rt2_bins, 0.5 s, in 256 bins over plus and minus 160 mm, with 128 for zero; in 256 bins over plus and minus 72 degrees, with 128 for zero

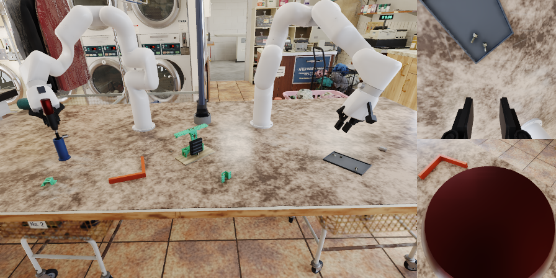R 368 -612 182, 56 49 -67, 66 -75 1, 29. L 374 601 124, -9 -36 -93, 9 -93 35, 31. Camera 1271 55 525, -89 -2 -45, 0 100 -3

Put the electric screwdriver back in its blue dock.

0 129 127 107 128 128 128 255 130 219 120 149 133 162 166
